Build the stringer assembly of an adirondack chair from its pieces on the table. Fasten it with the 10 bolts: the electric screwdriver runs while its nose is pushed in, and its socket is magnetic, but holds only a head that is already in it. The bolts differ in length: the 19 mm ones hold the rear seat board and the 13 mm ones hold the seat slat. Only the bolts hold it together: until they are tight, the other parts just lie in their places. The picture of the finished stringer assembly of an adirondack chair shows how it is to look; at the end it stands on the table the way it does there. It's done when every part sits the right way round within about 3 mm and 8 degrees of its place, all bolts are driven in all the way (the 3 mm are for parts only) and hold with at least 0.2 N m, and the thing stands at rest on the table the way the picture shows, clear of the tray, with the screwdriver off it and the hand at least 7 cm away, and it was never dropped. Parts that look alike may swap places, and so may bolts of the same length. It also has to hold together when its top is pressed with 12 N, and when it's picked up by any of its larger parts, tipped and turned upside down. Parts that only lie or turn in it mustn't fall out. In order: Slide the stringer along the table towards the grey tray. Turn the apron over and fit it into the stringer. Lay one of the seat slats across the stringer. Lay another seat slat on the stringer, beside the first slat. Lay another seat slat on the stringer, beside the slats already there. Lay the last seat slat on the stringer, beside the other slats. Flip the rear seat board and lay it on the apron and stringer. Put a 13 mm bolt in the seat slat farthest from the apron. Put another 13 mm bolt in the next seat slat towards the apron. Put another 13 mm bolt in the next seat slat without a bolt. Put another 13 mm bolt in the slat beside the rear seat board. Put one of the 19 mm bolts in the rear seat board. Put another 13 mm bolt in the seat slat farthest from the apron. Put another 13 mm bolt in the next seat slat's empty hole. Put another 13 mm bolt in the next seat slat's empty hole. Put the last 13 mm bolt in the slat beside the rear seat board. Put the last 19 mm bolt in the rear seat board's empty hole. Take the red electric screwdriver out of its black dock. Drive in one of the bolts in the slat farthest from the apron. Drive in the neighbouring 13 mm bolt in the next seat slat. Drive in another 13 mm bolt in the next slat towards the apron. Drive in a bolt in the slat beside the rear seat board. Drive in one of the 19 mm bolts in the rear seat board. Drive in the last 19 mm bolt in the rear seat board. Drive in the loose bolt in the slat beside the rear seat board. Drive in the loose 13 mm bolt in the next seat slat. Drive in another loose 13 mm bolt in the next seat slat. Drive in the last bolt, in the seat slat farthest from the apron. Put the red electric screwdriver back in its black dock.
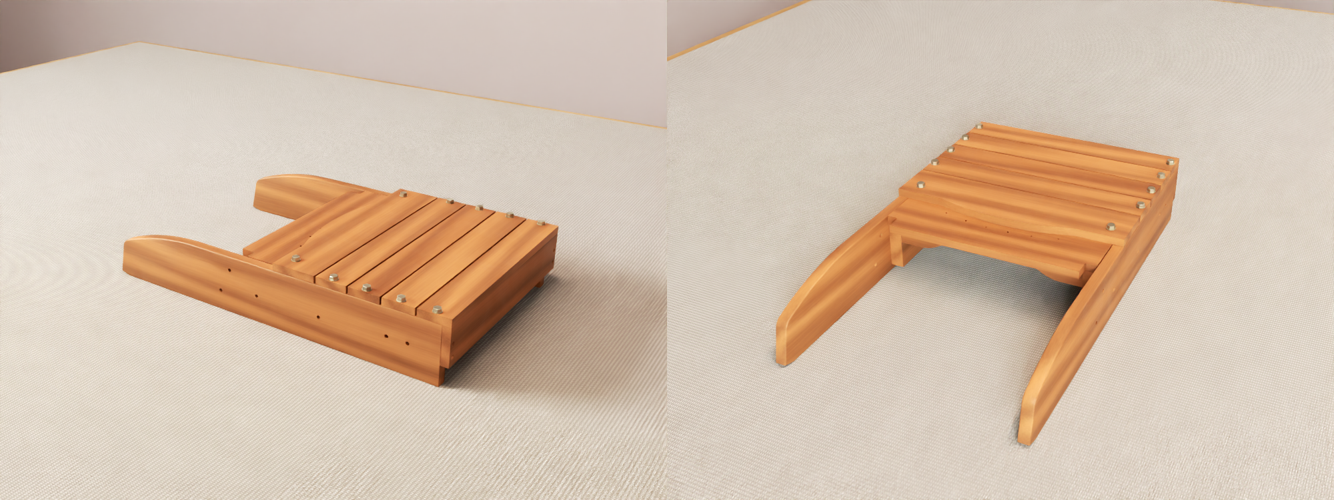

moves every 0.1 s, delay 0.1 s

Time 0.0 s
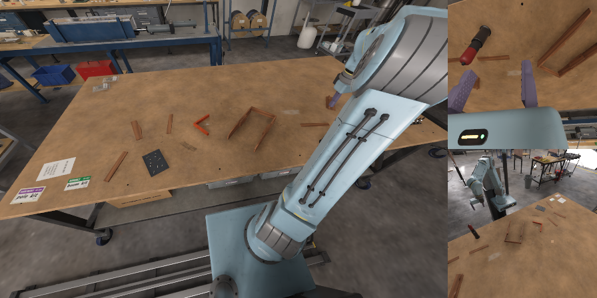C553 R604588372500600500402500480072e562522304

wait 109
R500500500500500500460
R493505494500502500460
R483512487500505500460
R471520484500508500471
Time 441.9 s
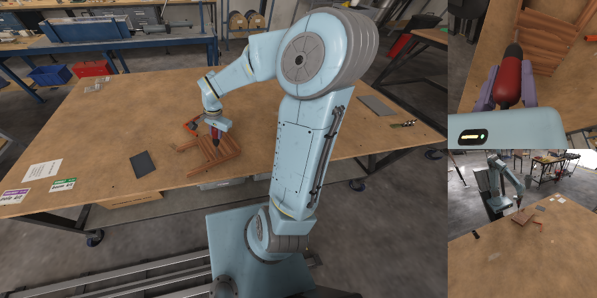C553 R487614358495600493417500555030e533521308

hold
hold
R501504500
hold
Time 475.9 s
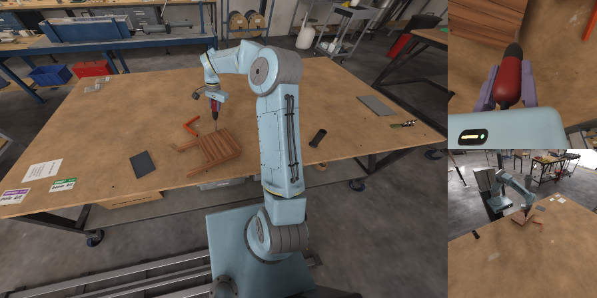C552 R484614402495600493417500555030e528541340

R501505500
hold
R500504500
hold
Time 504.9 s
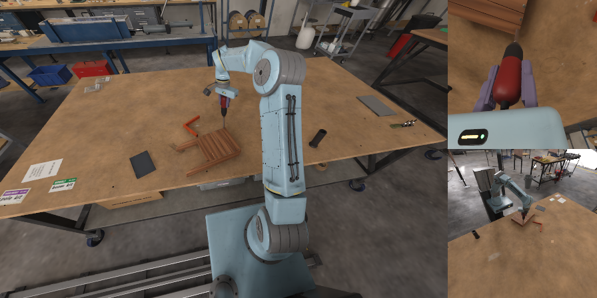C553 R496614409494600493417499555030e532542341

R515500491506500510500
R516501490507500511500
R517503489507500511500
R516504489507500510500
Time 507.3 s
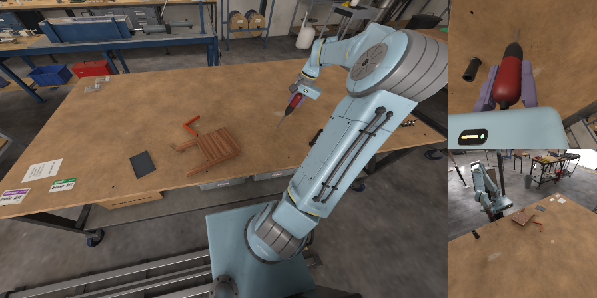C553 R575599393480598502418482555030e571529314

R551492493497500495500
R550491495497500495500e519510504
R549489495497500496500
R550489493497500496500
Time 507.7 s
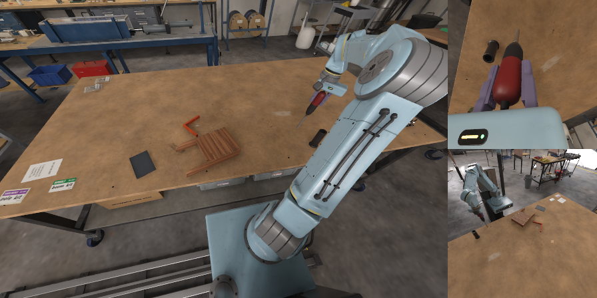C553 R597595390487599498417490555030e577532315

R548492493498500496500
R544495495498500496500
R541498498498500496500
R527504503498500497500
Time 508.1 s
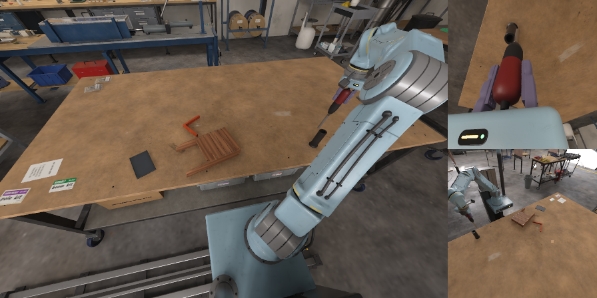C553 R618591388492600495417497555030e585538318

R510510506
R500509506
R499504503
hold
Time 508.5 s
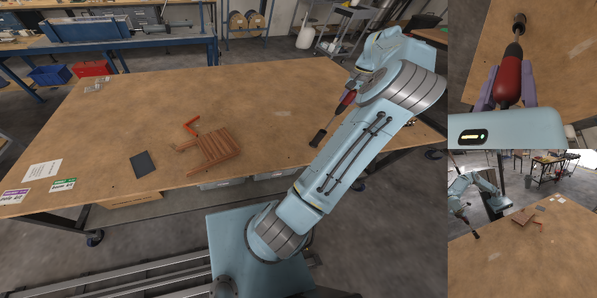C553 R625594389495600493417500555030e588542322

hold
hold
hold
R500504500
R500510500
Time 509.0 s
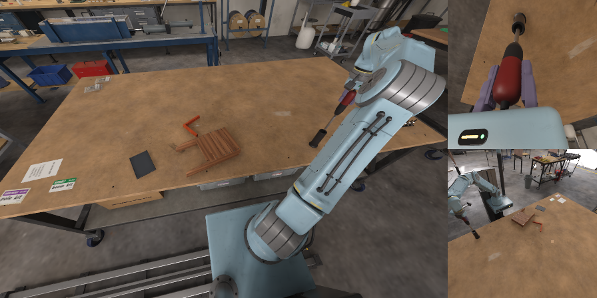C553 R625595390495600493417500555030e588542322

R500514500
R500515499
R500520499
R500528499
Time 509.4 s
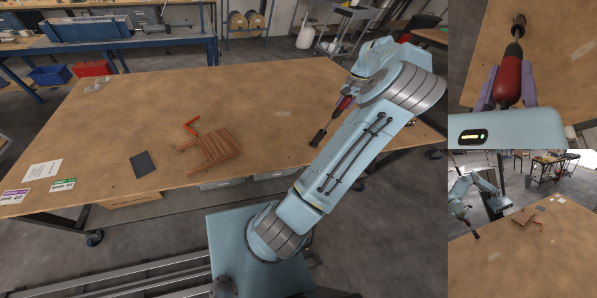C553 R625602390495600493417500555030e589543322

R500533499
R501535499e510508500
R501532500
R500528500
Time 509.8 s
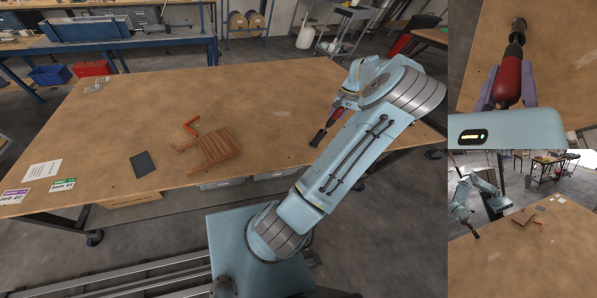C553 R625614389495600493417500555030e592545322

R499521500
R500514499
R500508500
R500504500
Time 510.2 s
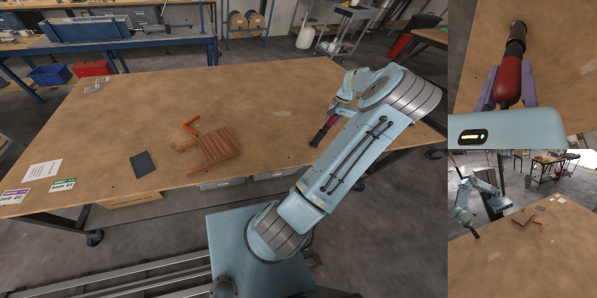C553 R625624389495600493417500555030e594548323

R500502499
hold
hold
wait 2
R500501499499500501515
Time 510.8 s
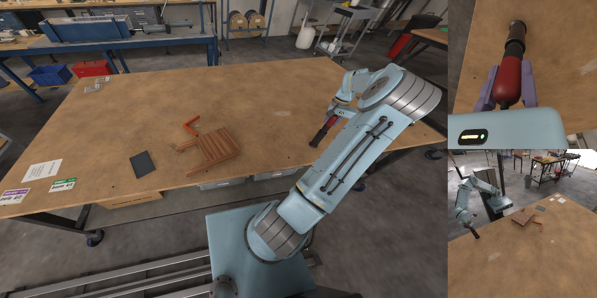C553 R625625390495600494417500555030e594548323

hold
hold
hold
R499499501
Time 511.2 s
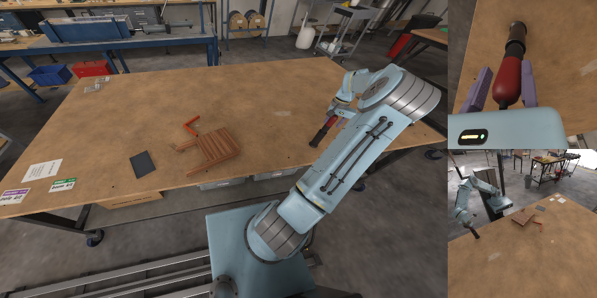C553 R625626389494600493417499555046e594548323

R497496502
R497488502
R498478500
R499470499
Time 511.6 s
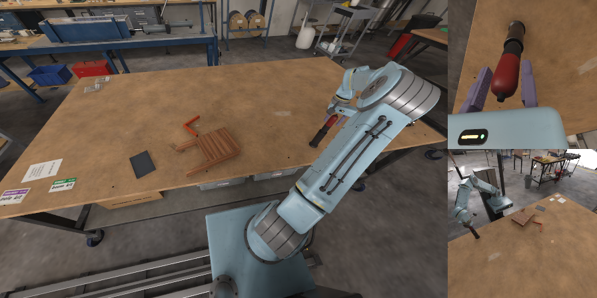C553 R624622390494600493417499555045e593548324

R499467500
R500468500
R501469500
R501473500
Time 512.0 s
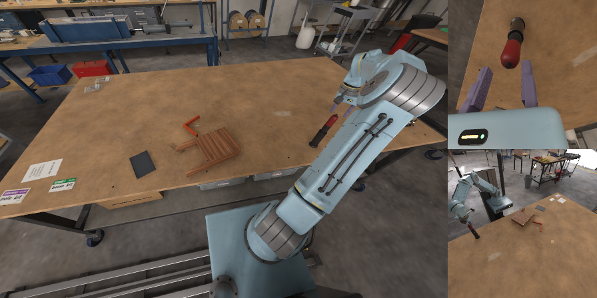C553 R624608390494600493417499555045e590544322

R500481500
R500489500
hold
hold
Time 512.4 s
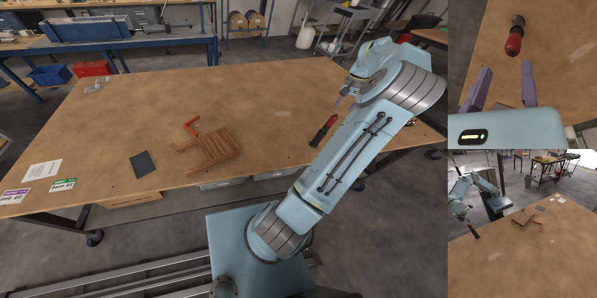C553 R624601390494600493417499555045e588543322

hold
hold
hold
hold
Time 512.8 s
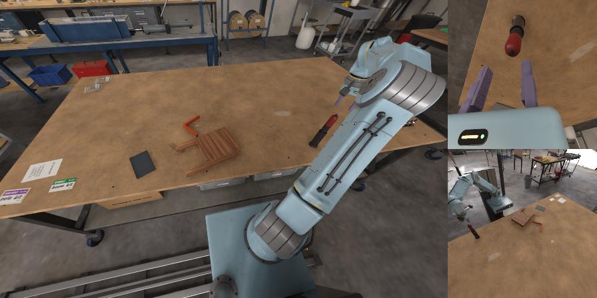C553 R624601390494600493417499555045e588543322

hold
hold
hold
hold
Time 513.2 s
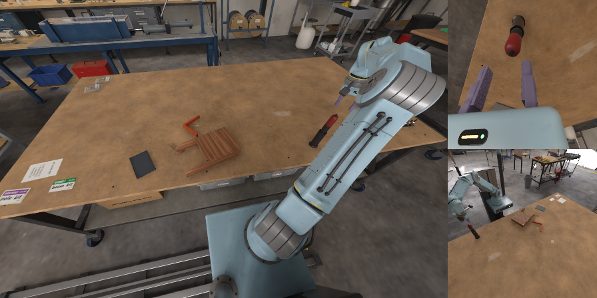C553 R624601390494600493417499555045e588543322

done
